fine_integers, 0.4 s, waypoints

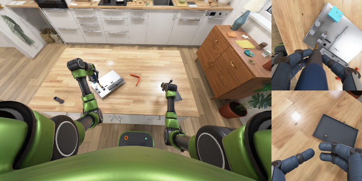R 590 -310 67, 26 -46 -85, -72 -68 15, 8, tips 0 -13 129, 12 12 130, -12 12 131. L 567 367 241, -2 -2 -100, 97 -24 -2, 19, tips 0 17 144, 12 -18 146, -12 -20 147. Base. Camera 101 4 876, 50 2 -87, 4 -100 0
58952,-30994,6735,25354,-10254,6039,806,0,-1291,12930,1152,1232,13040,-1151,1218,13073,56661,36665,24058,24722,19332,-529,1860,0,1669,14444,1152,-1780,14606,-1151,-2023,14658,0,0,0

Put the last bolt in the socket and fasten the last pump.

59048,-36613,3882,23740,-15585,1113,821,0,-1240,12950,1151,1242,13034,-1151,1142,13069,56157,42063,21239,24105,20649,-153,311,0,-1042,13130,1152,491,13604,-1151,753,13373,11,-2,-2
